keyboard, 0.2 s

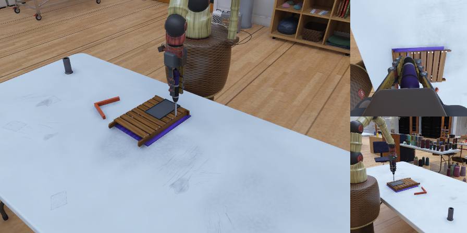R 2 651 1121, 0 100 -3, -65 -2 -76, 29. Base. Camera 828, 0 58 82, 100 0 0

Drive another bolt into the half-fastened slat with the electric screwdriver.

> f6 w1 x29
